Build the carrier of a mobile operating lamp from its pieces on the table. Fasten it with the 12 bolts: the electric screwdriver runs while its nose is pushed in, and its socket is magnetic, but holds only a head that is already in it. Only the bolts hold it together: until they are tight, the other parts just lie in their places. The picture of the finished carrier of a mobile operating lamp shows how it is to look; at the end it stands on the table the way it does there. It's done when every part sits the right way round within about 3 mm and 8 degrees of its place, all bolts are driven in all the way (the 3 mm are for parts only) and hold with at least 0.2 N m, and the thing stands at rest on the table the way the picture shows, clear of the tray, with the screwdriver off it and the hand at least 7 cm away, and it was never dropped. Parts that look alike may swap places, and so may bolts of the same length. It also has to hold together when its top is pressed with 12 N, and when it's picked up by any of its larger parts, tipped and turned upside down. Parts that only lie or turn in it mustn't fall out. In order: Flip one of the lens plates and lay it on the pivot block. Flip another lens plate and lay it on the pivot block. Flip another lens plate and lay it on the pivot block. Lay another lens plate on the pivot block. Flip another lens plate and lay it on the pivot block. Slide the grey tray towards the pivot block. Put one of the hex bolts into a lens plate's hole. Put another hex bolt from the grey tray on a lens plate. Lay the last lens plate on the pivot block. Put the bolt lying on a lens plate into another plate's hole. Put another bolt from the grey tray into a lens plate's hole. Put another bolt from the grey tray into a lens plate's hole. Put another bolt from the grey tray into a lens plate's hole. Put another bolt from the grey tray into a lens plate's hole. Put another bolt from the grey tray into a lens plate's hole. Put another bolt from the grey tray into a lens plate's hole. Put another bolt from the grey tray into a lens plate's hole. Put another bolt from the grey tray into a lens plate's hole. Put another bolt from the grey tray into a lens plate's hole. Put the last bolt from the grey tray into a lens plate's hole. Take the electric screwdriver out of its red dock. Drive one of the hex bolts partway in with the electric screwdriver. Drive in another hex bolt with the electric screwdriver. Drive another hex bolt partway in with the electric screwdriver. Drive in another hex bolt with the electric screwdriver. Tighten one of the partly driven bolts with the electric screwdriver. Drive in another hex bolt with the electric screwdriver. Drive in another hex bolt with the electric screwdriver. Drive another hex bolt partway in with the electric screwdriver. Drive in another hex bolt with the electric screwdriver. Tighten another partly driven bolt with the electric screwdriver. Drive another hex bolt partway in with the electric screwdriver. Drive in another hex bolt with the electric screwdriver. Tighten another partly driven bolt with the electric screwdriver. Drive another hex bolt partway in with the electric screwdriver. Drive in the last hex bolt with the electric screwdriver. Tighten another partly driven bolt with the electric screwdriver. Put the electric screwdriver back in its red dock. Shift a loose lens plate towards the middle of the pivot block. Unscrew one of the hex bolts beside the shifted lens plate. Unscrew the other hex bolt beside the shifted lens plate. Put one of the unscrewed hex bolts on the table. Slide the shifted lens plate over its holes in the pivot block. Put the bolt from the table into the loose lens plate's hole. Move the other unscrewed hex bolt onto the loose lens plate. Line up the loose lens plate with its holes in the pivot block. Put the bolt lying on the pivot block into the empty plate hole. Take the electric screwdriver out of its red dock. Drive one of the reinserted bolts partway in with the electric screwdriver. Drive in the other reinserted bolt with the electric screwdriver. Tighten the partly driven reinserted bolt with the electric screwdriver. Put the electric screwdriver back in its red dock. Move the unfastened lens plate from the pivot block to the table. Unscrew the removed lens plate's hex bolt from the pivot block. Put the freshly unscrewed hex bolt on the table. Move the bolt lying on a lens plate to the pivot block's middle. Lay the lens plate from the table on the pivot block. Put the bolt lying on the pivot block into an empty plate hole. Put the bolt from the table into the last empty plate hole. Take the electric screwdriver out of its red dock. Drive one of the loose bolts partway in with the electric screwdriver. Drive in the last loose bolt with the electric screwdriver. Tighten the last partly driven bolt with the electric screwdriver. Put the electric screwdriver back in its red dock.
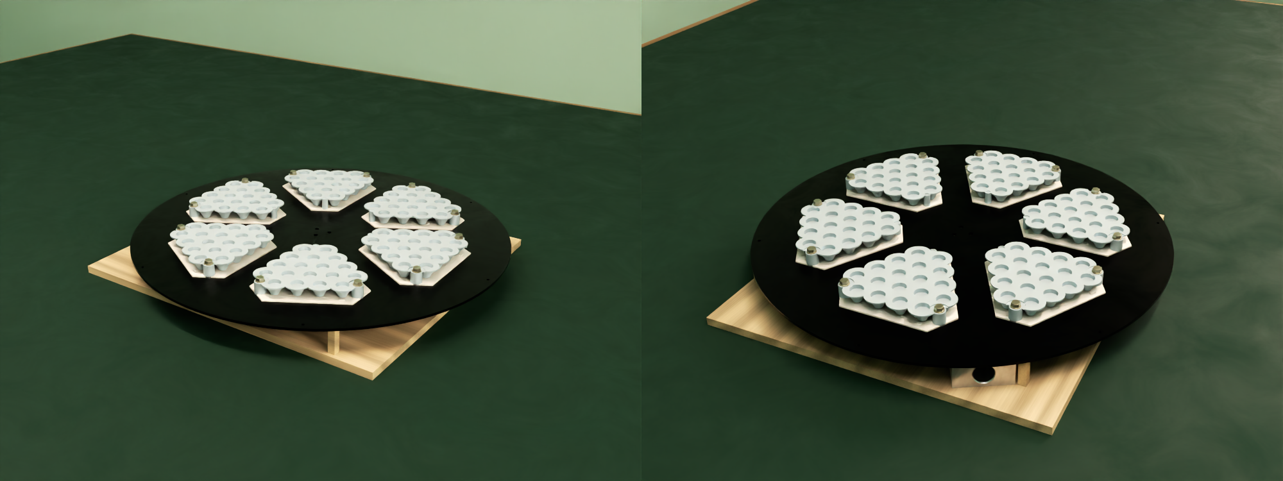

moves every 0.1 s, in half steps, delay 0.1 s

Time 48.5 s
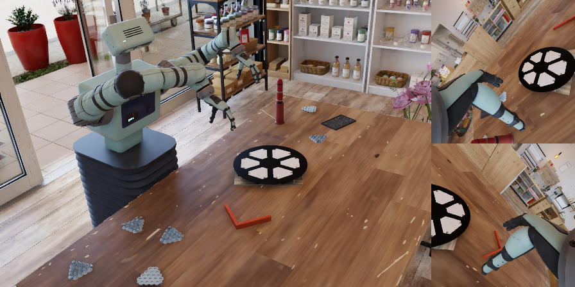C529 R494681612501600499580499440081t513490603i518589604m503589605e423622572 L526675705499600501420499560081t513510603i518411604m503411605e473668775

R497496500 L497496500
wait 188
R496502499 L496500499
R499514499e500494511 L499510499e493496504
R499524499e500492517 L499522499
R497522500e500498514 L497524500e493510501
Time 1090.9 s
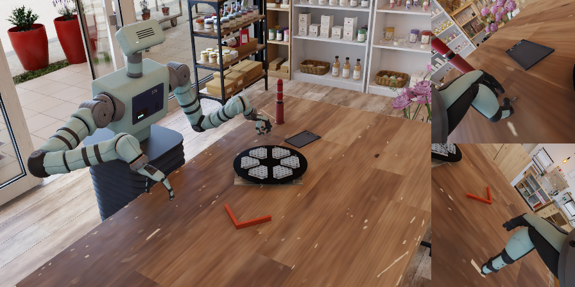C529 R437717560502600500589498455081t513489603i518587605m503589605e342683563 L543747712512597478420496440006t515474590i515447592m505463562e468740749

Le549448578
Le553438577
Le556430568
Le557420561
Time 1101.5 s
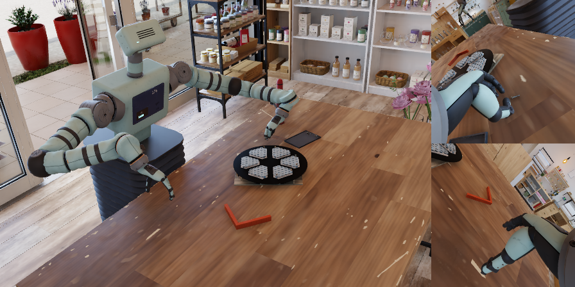C529 R437717560502600499589498455081t513489603i518587605m503589605e342683563 L547749704483597518558495581006t515474590i515447592m505463562e510702754

L493504504
L493504504500502500500
L491502506
L491504506501502501500
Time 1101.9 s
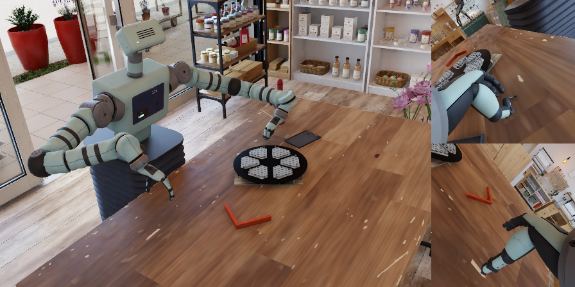C529 R437717560502600499589498455081t513489603i518587605m503589605e342683563 L546751705483597519559495581006t515474590i515447592m505463562e509702755

L493504507
L494504506500502500500
L494504506
L496506504500502500500
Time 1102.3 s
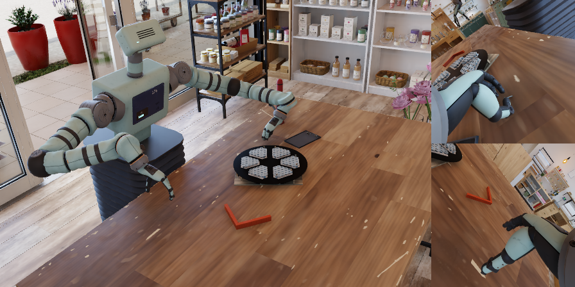C529 R437717560502600499589498455081t513489603i518587605m503589605e342683563 L544752706482597519560495580006t515474590i515447592m505463562e508703755

L499506501
L500508500
L499510501
L497508503
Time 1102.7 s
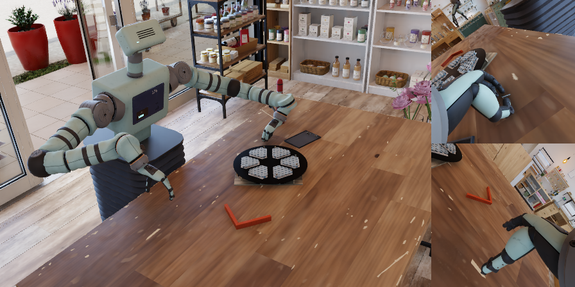C529 R437717560502600499589498455081t513489603i518587605m503589605e342683563 L544755706482596519560495579006t515474590i515447591m505463562e508704754

L499496501
hold
hold
hold
